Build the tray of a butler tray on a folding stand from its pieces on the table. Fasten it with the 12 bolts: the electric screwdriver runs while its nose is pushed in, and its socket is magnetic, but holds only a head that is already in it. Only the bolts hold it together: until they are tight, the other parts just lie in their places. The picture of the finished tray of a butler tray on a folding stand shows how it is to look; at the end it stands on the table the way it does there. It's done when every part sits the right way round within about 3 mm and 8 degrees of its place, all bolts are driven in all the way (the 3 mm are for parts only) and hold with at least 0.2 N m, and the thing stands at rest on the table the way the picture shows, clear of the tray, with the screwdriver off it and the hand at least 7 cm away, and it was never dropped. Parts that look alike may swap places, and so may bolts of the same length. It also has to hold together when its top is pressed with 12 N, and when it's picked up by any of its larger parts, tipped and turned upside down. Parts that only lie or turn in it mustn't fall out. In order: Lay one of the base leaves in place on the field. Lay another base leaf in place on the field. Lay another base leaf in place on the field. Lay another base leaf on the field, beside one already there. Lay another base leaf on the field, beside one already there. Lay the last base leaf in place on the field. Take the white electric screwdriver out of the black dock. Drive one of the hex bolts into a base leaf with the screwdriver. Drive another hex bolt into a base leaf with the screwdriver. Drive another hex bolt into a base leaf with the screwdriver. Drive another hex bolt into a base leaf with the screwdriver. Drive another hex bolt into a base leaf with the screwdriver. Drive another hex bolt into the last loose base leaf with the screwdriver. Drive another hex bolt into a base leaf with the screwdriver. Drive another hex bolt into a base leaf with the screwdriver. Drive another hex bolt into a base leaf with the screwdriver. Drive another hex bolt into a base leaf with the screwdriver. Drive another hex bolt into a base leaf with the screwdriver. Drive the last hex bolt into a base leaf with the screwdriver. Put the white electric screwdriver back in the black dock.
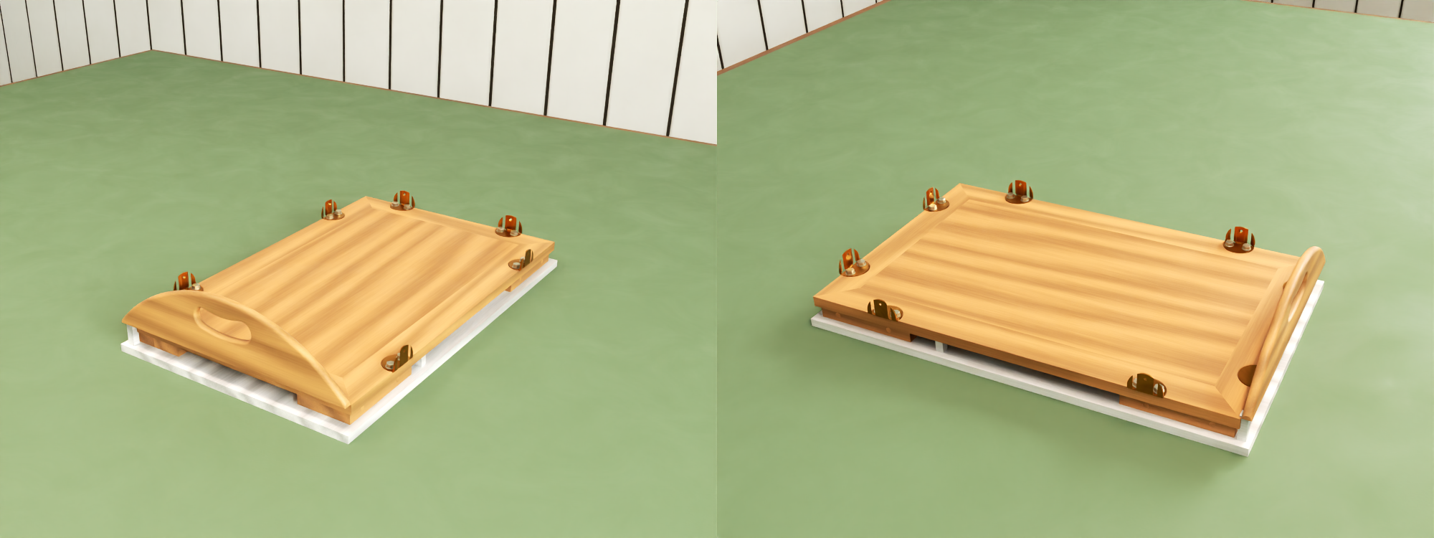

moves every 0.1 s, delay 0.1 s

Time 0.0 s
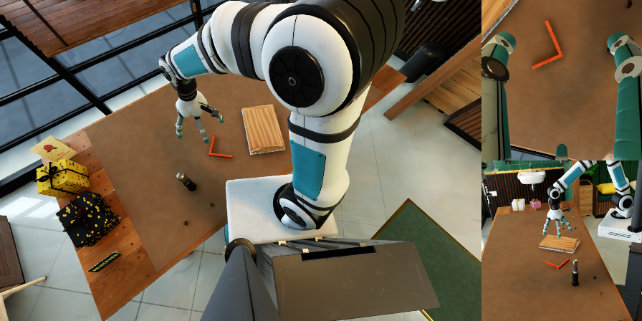C568 R460647349500600500400500491158t500410647i585472647m553573647r447573647l415472647e523531288

R501499499
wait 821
Ri505498498l495498498
Ri514496493l486496493
Ri518494490l482494490
Ri520494486l480494486
Ri516495488l484495488
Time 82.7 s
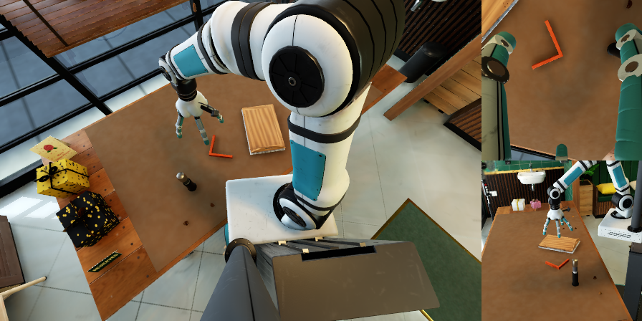C568 R460647349500600500400500491158t500410647i600468640m553573647r447573647l400468640e523531288

hold
hold
hold
hold
hold
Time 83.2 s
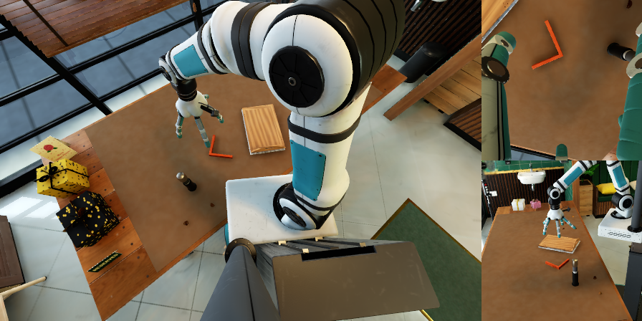C568 R460647349500600500400500491158t500410647i613463629m553573647r447573647l387463629e523531288

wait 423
Rt500501500m499499500r501499500
R500492496t500505500m497496500r503496500
R497483491500499500500t500508500m495494500r505494500
R492481477500495500500t500510500m494492500r506492500
R487486460500491500500t500510500m494492500r506492500
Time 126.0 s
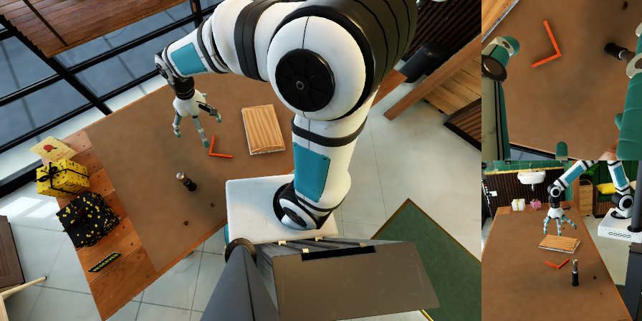C568 R458641344500600500401500488148t500418647i613463629m548566647r452566647l387463629e525529284

R485490450500489500500t500508500m494492500r506492500
R485493447500489500500t500506500m494492500r506492500
R484497448500489501500t500505500m494491500r506491500
R482500449499489501500t500506500m494491500r506491500
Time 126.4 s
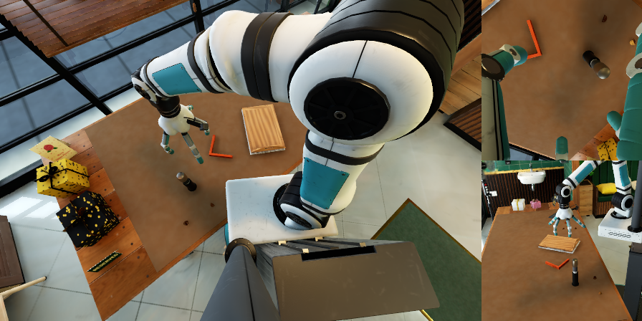C568 R451639322500600501404501472125t500428647i613463629m541556647r459556647l387463629e528527277

R483500449499489500500t500507500m494491500r506491500
R484499449499489500500t500508500m494491500r507491500
R485498448499489500500t500508500m493491500r507491500
R486498448499489500500t500508500m493491500r507491500
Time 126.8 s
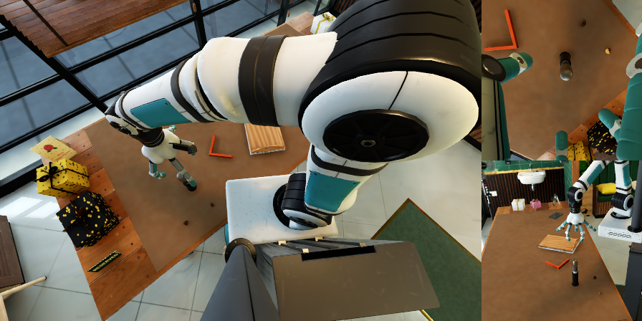C568 R443639300501600501410501456102t500437647i613463629m533546647r467545647l387463629e528527272

R486501449499489501500t500508500m493491500r507491500
R486504450499489501500t500508500m493490500r507490500
R486511452499489500500t500508500m493490500r507490500
R486518455499489500500t500509500m493490500r507490500
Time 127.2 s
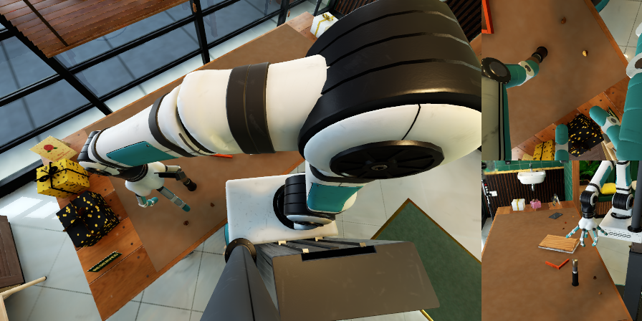C568 R435642276501600501420501440074t500448647i613463629m524533647r476533647l387463629e524528269

R488530462499489500500t500511500m493490500r507490500
R491541470499489500500t500511500m493490500r507490500
R495549480499489501500t500511499m493490499r507490499
R499552489499490501500t500511499r504495499
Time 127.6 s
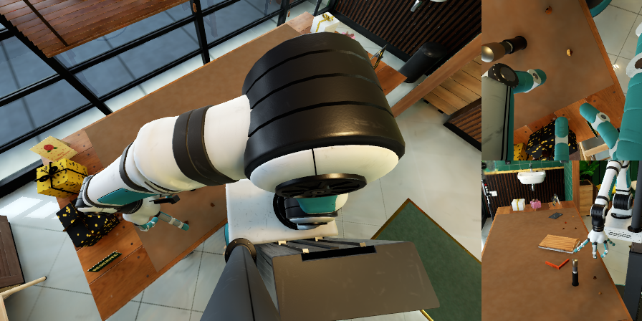C568 R432658264501600500430501429049t500460647i613463629m517523647r483523647l387463629e512532266

R501553496499493501500t500511500m496495500r504495500
R500552500t500512500m497496500r503496500
R501551501t500511500
R502549500t500502499m498497499r502497499
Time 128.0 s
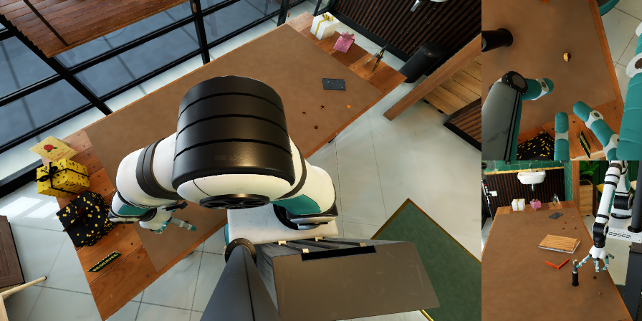C568 R432681263501600500435500424031t500474647i613463629m513518647r487518647l387463629e497540265

R501540499t500508496i498501502m494492496r506492496l502501502
R500529499t500515492i495502505m491487492r509487492l505502505
R501519499t500518491i493502506m490487491r510486491l507502506
R502513500t500510494i493502506m494492494r506492494l507502506
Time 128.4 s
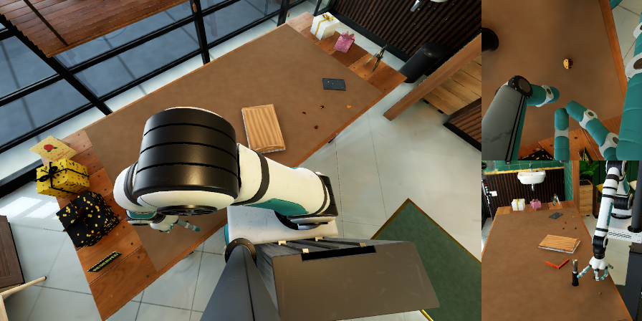C568 R432695262500600500434500425005t500488640i609465633m506507641r494507641l391465633e487547265

R501507500t500501500i494502505m497499499r503498499l506502505
Rt500488509i506498494m506512507r494512507l494498494
Ri505498495l495498495
Ri504498496l496498496
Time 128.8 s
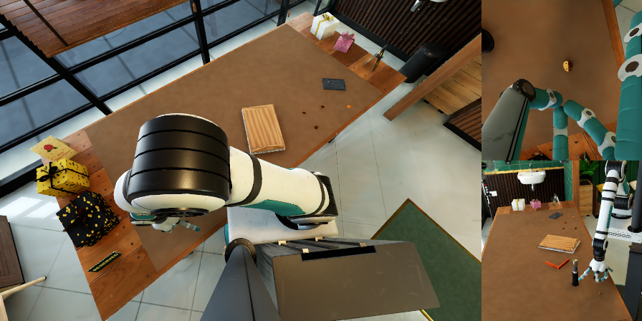C568 R432697262500600500434500425017t500482645i607465635m510512645r490513645l393465635e486548265

Ri504499496l496499496
hold
R501504501
R501512501e499514500
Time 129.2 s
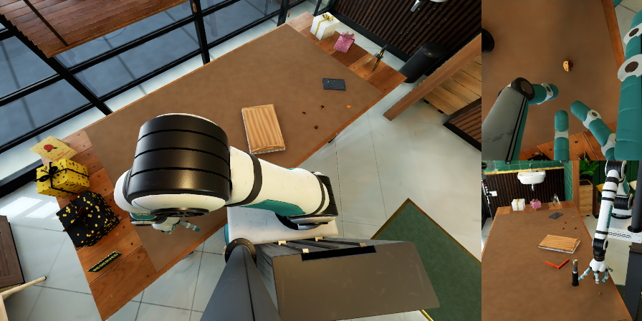C568 R432698262500600500434500425025t500479647i606466635m512516647r488516647l394466635e485548265

R501520500e501524500
R502525500e502529499
R501527500e502531500
R501528500e503532500
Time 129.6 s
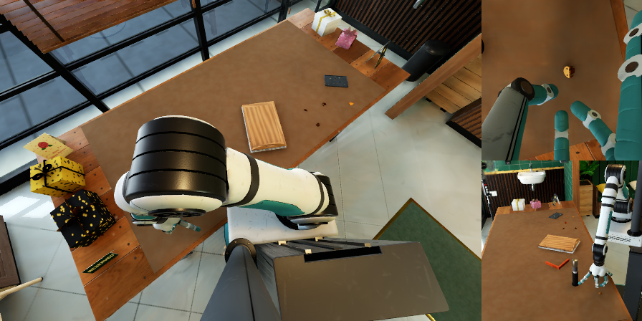C568 R432699262500600500434500425025t500479647i606466635m512516647r488516647l394466635e484549265

R501525500e505530500
R501518500e507525500
R501510501e507518500
hold
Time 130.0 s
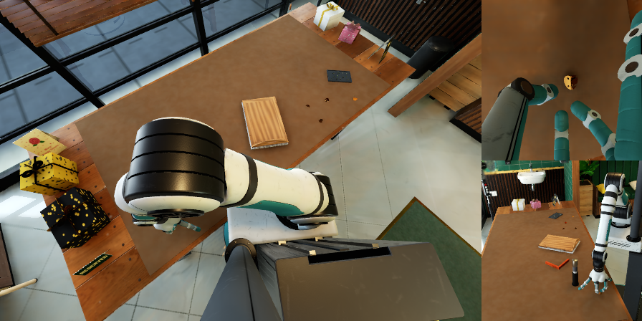C568 R432698262500600500434500425025t500479647i606466635m512516647r488516647l394466635e485548265

hold
R500499500
hold
hold
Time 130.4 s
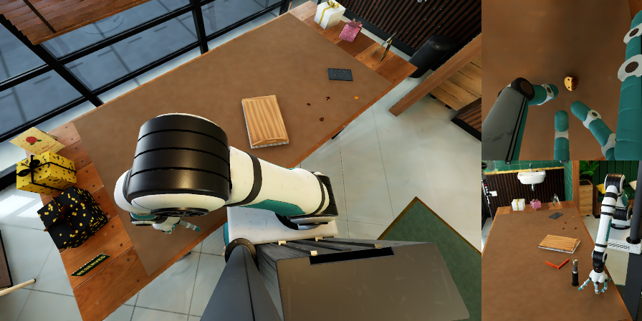C568 R432697262500600500434500425025t500479647i606466635m512516647r488516647l394466635e486548265

hold
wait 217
R503500498500494500500
R507501496500486500500
R508502496500482500500
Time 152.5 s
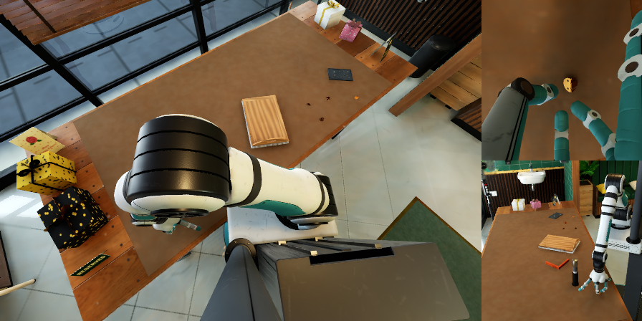C568 R433698261500600500442500418025t500479647i606466635m512516647r488516647l393466635e486548264

R508502496500482500500
R509503495500482500500
R509503495500482500500
R509502496500482500500
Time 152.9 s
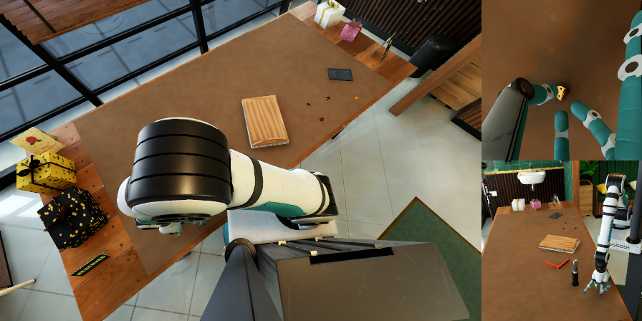C568 R436699259500600500467500406025t500479647i606466635m512516647r488516647l393466635e486548263

R509502496500482500500
R509503495500482500500
R508503495500482500500
R507503495500482501500
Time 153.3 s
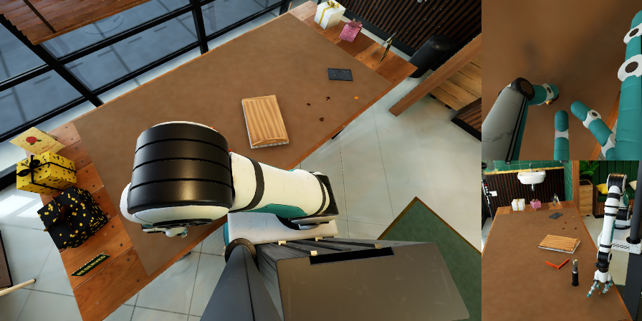C568 R440701257501600500494500400025t500479647i606466635m512516647r488516647l393466635e486548262

R507503494500482501500
R506506496500488500500
R502509499
R500508500
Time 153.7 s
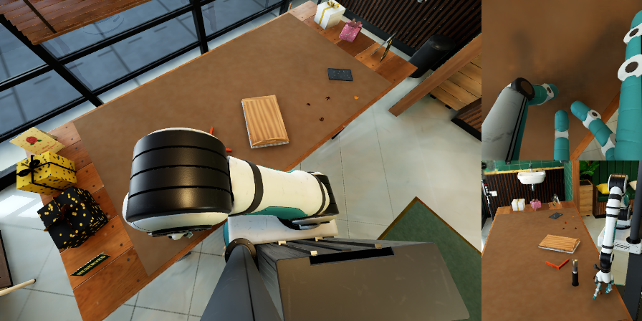C568 R441704256500600500512500401025t500479647i606466635m512516647r488516647l393466635e485549260

R501505500
R500502500
R498500499
R496499499
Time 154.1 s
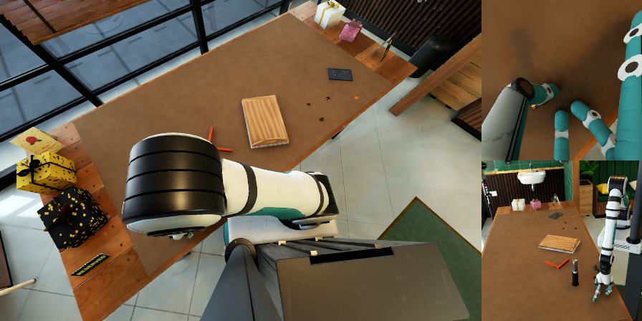C568 R441705255500600500512500401025t500479647i606466635m512516647r488516647l393466635e484550260

R496498499
R497497499
R498496500
R497496500
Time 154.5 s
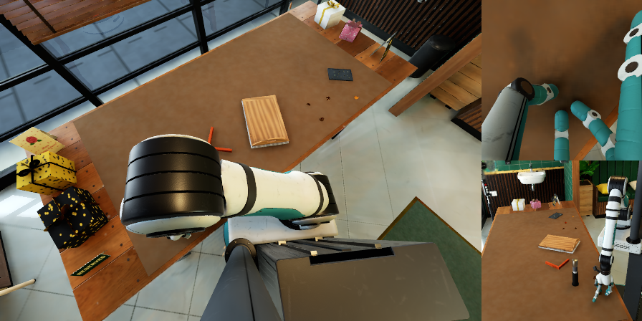C568 R439704255500600500512500401025t500479647i606466635m512516647r488516647l393466635e484550260

R496496499
R495496498
R495496498
R495496499
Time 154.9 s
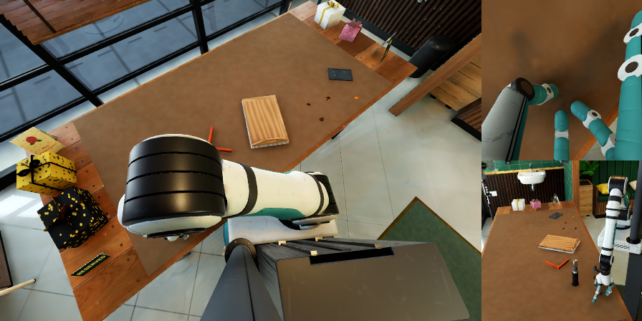C568 R436703254500600500512500401025t500479647i606466635m512516647r488516647l393466635e484550260

R494497499
R493498499
R494499499
R494499499
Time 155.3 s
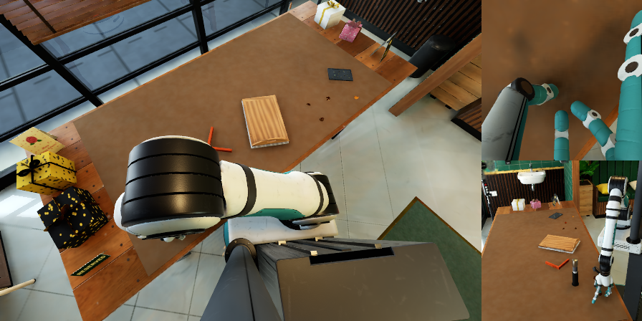C568 R434702254500600500512500401025t500479647i606466635m512516647r488516647l393466635e483551260

R494499498
R495498498
R495496499
R497492499
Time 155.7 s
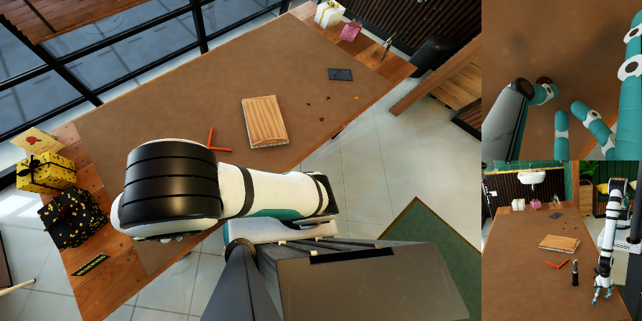C568 R431702253500600500512500401025t500479647i606466635m512516647r488516647l393466635e483551259

R499489500
R499491501500506500500
R495495502500513500500
R493498503500516500500
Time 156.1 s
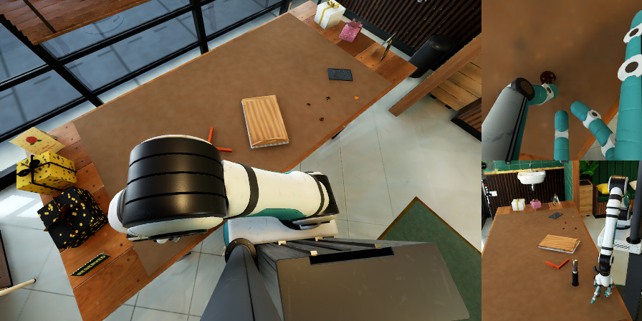C568 R429698253500600500502500400025t500479647i606466635m512516647r488516647l393466635e484550260

R493499503500517500500
R493498504500517500500
R494499504500517500500
R494499504500517500500
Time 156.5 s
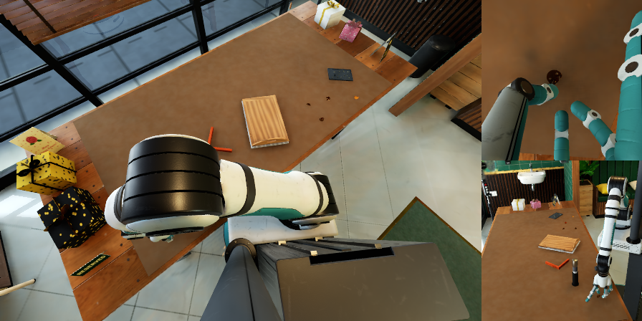C568 R426698255500600500473500404025t500479647i606466635m512516647r488516647l393466635e483551260

R494499505500517500500
R494499505500517500500
R495499504500517500500
R495499504500517501500
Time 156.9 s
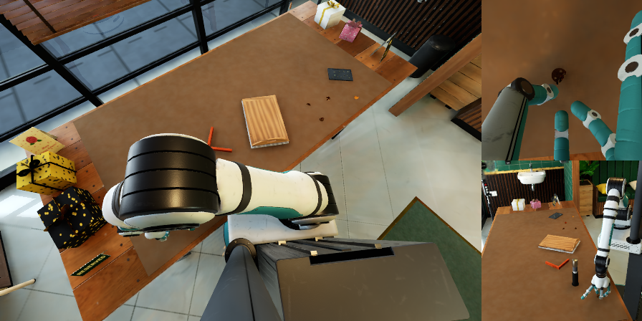C568 R423698256501600500452501412025t500479647i606466635m512516647r488516647l393466635e482552261

R495499504500517501500
R497499502500511500500
hold
hold
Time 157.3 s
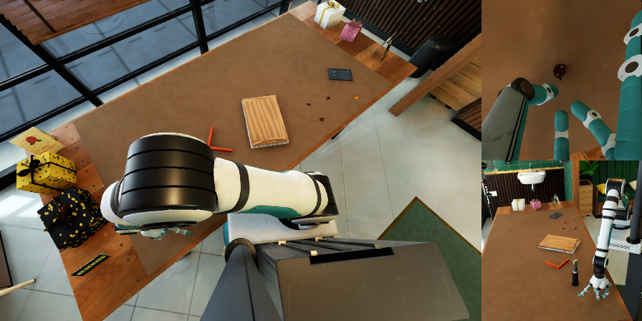C568 R422698257500600500438500421025t500479647i606466635m512516647r488516647l393466635e481553262

R501499500500500500500
hold
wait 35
R501499501500503500500
R502499501500510500500
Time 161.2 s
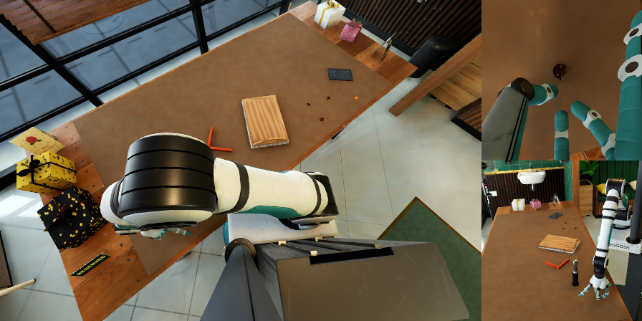C568 R422698257501600500437501423025t500479647i606466635m512516647r488516647l393466635e481553262

R502500501500516500500
R502500501500518500500
R502500501500518500500
R503500501500518500500
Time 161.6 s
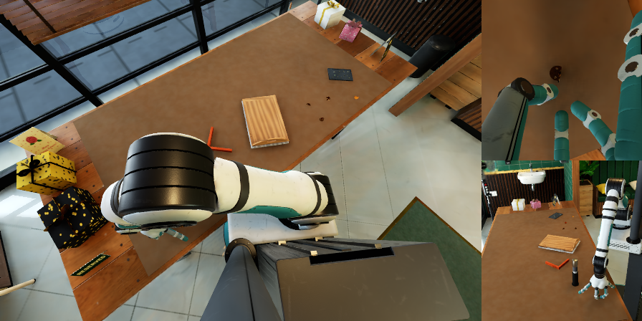C568 R422698257501600500419501441025t500479647i606466635m512516647r488516647l393466635e481553262

R503500500500518500500
R503500500500519500500
R502501501500519500500
R502501501500518500500
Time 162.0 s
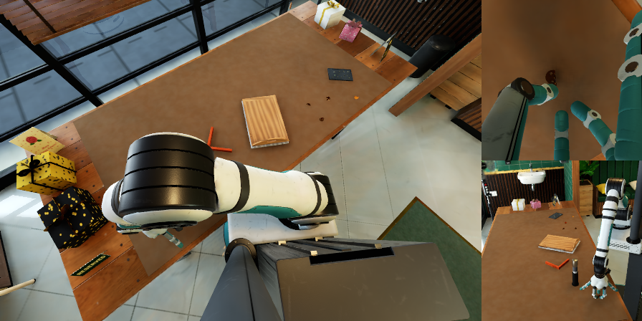C568 R423699257501600500406501467025t500479647i606466635m512516647r488516647l393466635e481553262

R502501500500518500500
R503500500500518501500
R503500500500518501500
R502500501500518500500
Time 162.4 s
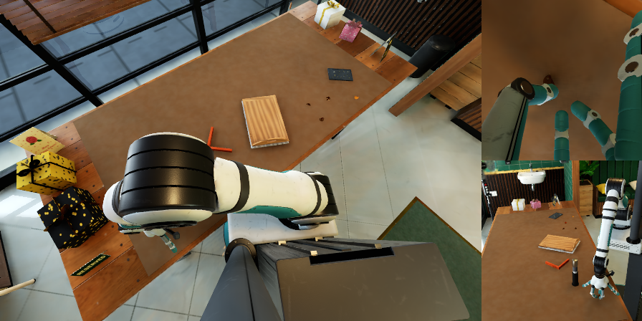C568 R424699257500600500400500494025t500479647i606466635m512516647r488516647l393466635e481552262

R502500501500518500500
R503500501500518500500
R503500501500518500500
R503500502500518500500
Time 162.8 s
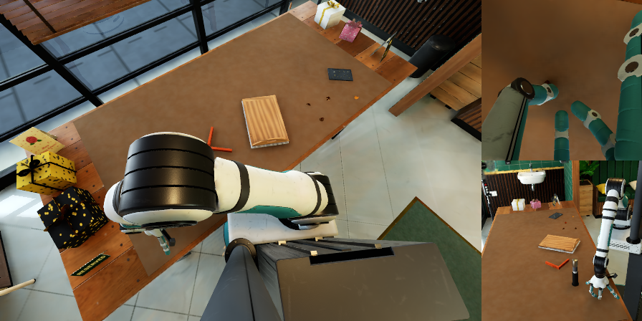C568 R424700258501600500402501522025t500479647i606466635m512516647r488516647l393466635e481552262

R503500501500518500500
R502500501500518500500
R502500501500518500500
R503500501500518500500
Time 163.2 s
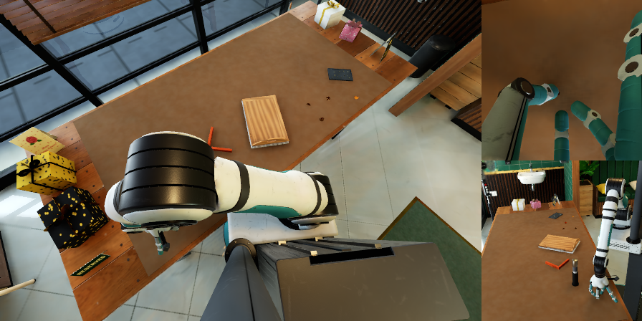C568 R425700258501600500412501548025t500479647i606466635m512516647r488516647l393466635e481552262

R504500501500518500500
R503500500500518500500
R503499500500518500500
R503500500500518500500
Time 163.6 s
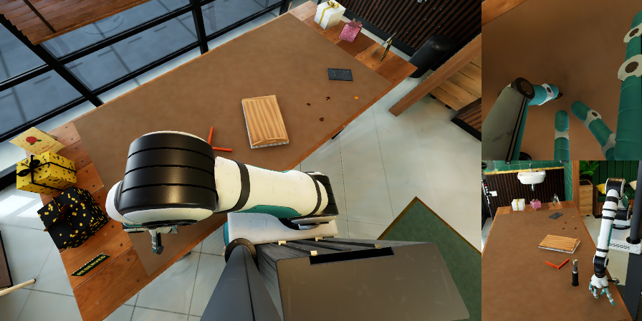C568 R426700258501600500429501570025t500479647i606466635m512516647r488516647l393466635e482552262

R503500501500518501500
R502501501500518501500
R502501501500518500500
R502501501500518500500
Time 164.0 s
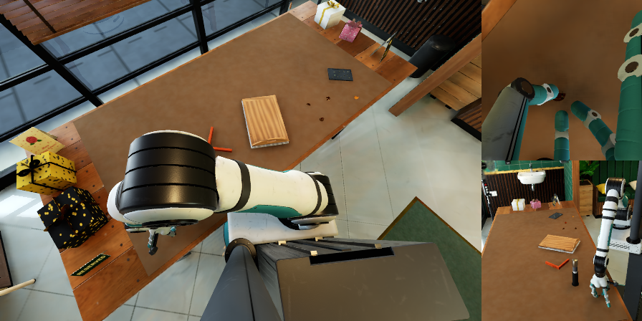C568 R427701258501600500451500587025t500479647i606466635m512516647r488516647l393466635e482552262

R502500500500518500500
R503500500500518500500
R503501500500518500500
R502501501500518500500
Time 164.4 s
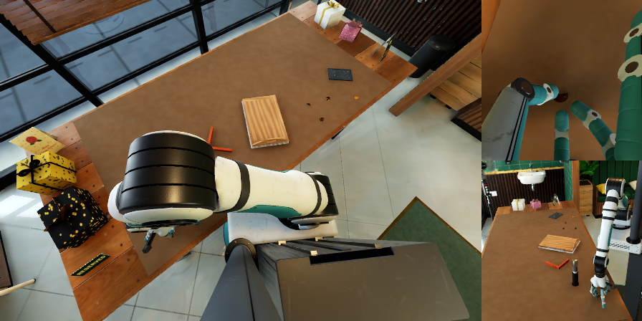C568 R428701258501600500477500597025t500479647i606466635m512516647r488516647l393466635e481552262

R502500501500518500500
R502500500500518500500
R502501500500517500500
R502503500500514500500
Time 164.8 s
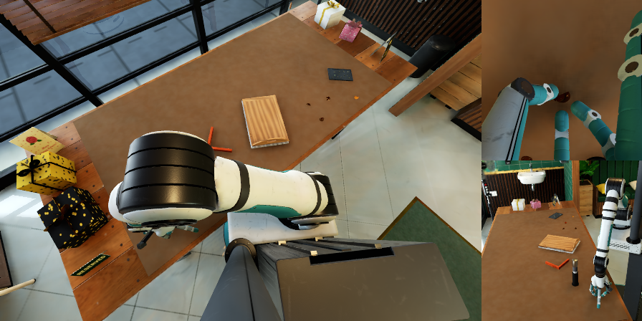C568 R428702258501600500504500600025t500479647i606466635m512516647r488516647l393466635e481553262

R502505500500510501500
R501506500
R501504500
R500502501
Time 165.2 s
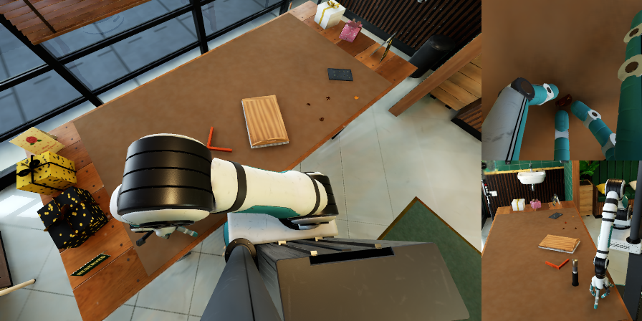C568 R428705258500600500513500599025t500479647i606466635m512516647r488516647l393466635e480554262

hold
R501500500
Rt500501500i506498494m499499500r501499500l494498494
Rt500505500m497497500r503496500
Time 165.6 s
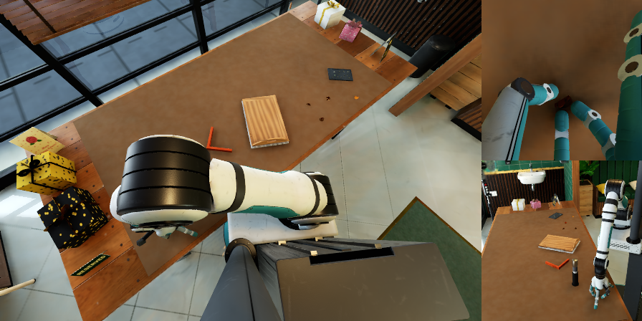C568 R428705258500600500513500599025t500479647i607466635m512516647r488516647l393466635e480554262

Rm497496500
Rt500505500m497496500r503495500
Rt500501499m499499499r501498499
Rt500505498i503499497m498496498r503496498l497499497
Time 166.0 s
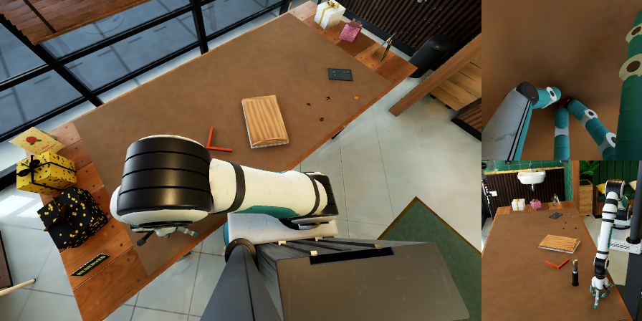C568 R428705258500600500512500599015t500485647i608465634m509512647r491512647l392465634e480554262

Rt500508496i500499500m496494496r505494496l500499500
Rt500508496i497501502r505494496l503501502
Ri495501504m496496497l505501504
Rt500502499i495502504m497498499l505502504
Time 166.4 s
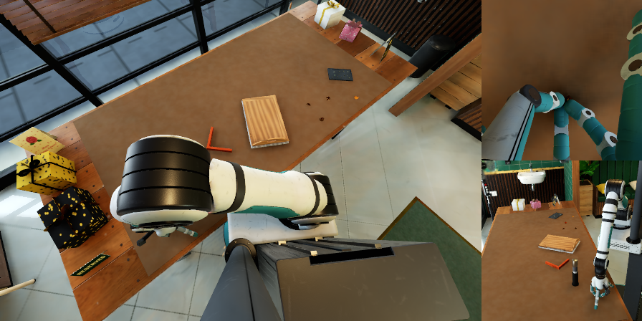C568 R428705258500600500512500599002t500492642i605466636m507508644r494507644l395466636e480554262

Ri494502504l506502504
Ri496501503l504501503
Ri497501502l503501502
Ri496501502m497498499l504501502
Ri498501501l502501501
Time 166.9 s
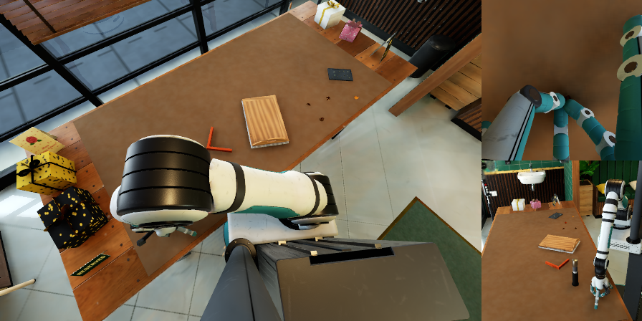C568 R428705258500600500512500599002t500492643i600468640m507507644r494507644l400468640e480554262

Ri498501501l502501501
Rt500502499i496501502r503498499l504501502
hold
Ri496501502l504501502
R501497500i496501502m497498498l504501502
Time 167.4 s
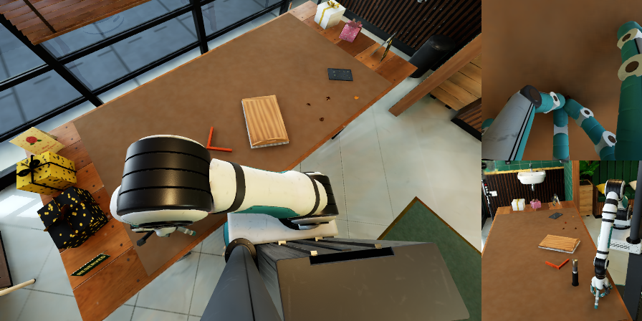C568 R428705258500600500512500599002t500493643i594469643m507507644r494506644l406469643e480554262

R501495500
R501490500i497501501l503501501
R501485501
R501488501i498501501l502501501
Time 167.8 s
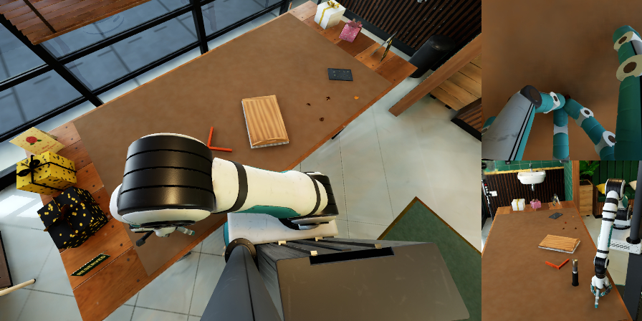C568 R428702258500600500512500599001t500493643i590470645m507506644r494506644l410470645e482552262

R501495501
hold
hold
hold
hold
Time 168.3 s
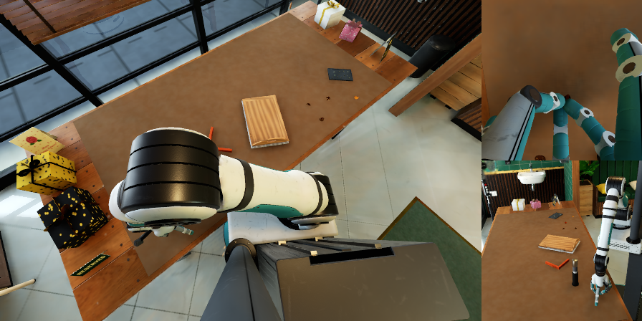C568 R428700258500600500512500599001t500493643i589471645m507506644r494506644l411471645e483551262

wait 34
R501494500
R501484500
R505472504500499500500
R511461512500495500500
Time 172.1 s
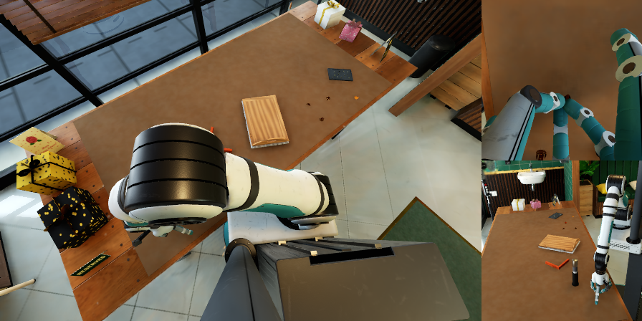C568 R430691260500600500511500599001t500493643i589471645m507506644r494506644l411471645e487547263

R519461521500491499500
R528471530500487499500
R534482536500485500500
R537490539500485500500
